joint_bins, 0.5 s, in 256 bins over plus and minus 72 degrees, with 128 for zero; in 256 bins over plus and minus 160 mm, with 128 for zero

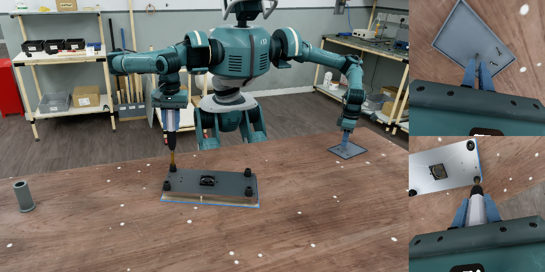R joints 87 78 -77 109 -87 100 51, 398 -393 218, 0 0 -100, -35 -94 0, 29. L joints 46 71 -62 111 -109 81 81, 388 351 35, 1 1 -100, 68 -73 0, 9. Torso joints 356. Base. Camera 1293 -551 656, -85 26 -47, 29 96 1

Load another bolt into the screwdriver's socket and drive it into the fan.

128 128 128 128 128 128 128 0 128 128 128 128 128 128 128 22 128 128 128 128
